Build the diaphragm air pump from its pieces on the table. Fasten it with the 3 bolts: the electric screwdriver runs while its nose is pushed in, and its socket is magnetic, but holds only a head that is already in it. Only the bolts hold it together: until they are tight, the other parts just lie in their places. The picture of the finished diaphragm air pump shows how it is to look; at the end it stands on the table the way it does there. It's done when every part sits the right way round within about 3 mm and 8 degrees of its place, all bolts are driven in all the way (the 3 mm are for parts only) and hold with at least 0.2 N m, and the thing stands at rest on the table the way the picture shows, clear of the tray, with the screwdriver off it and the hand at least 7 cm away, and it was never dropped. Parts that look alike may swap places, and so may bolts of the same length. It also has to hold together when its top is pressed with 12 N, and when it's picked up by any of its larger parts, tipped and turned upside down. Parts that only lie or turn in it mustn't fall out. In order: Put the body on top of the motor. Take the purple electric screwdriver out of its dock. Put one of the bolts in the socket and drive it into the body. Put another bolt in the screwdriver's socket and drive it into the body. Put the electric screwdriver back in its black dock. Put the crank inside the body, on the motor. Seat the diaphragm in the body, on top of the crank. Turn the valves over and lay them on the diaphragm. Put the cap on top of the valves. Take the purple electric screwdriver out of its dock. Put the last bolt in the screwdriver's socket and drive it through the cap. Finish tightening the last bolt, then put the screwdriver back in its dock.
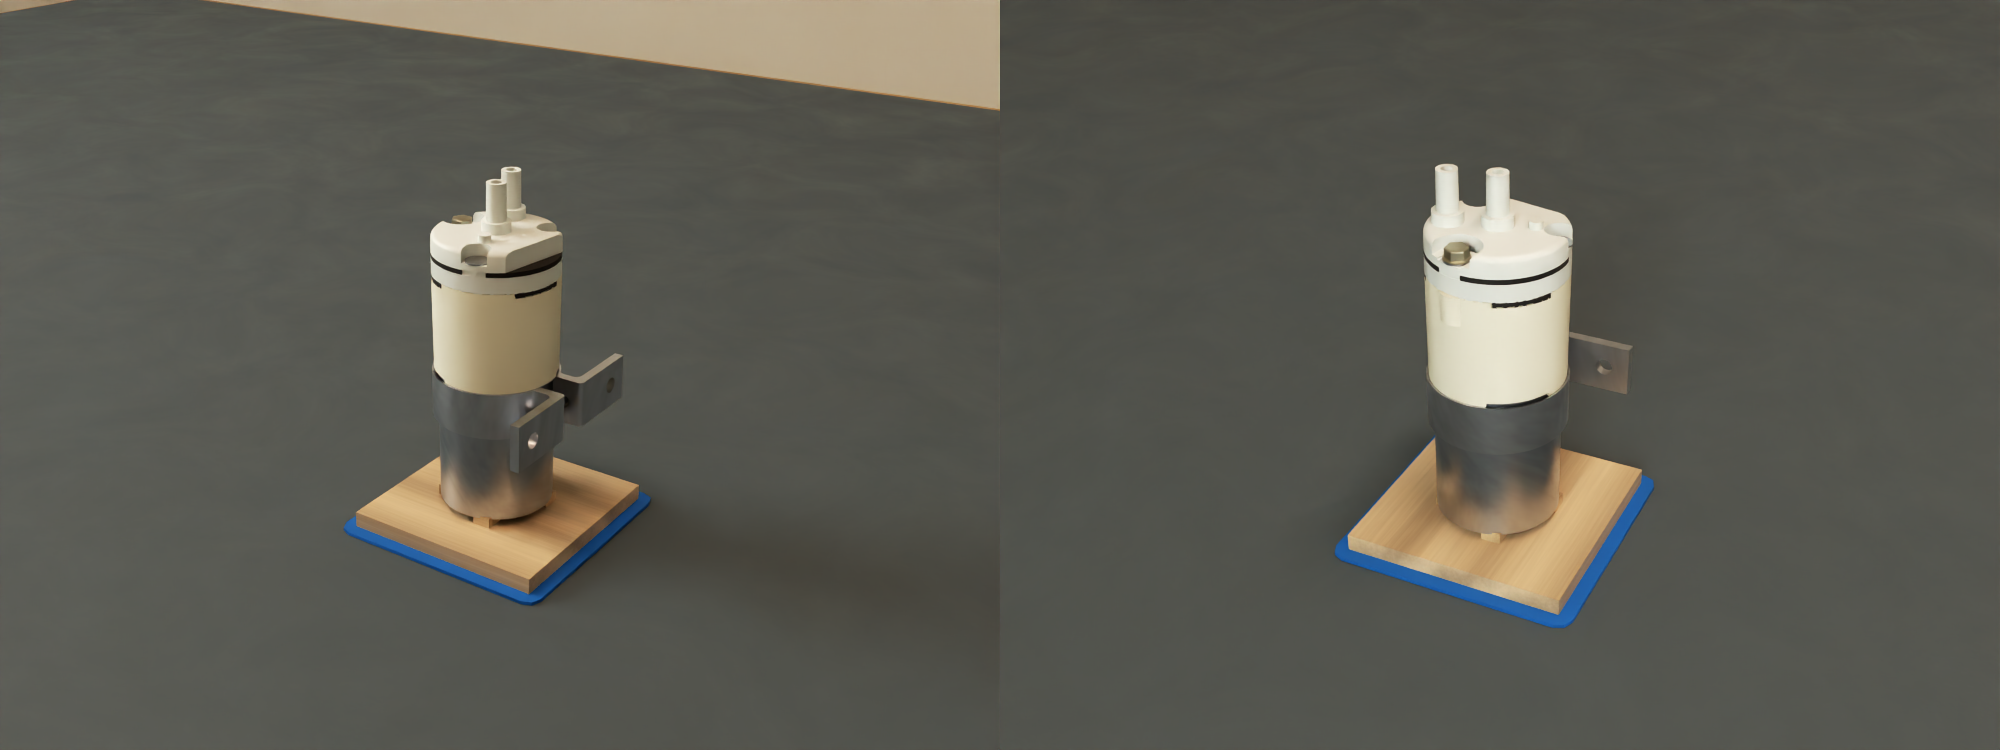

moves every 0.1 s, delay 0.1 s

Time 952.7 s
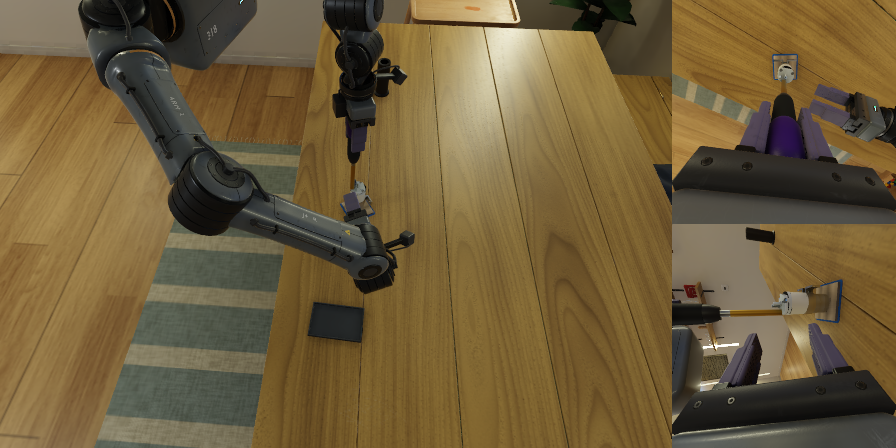C554 R510703406489531594530592473060e454624353 L510671424500600499522499402034e529592493

L500497500
L500500500
L500507500
L500504500
L500497500
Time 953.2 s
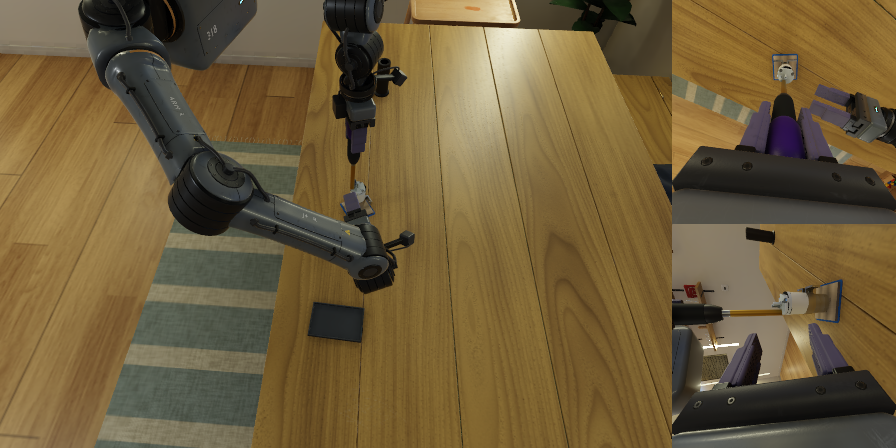C554 R510703406489531594530592473060e454624353 L510671424500600499522499403034e529592493

L500496500
hold
hold
L500499500
hold
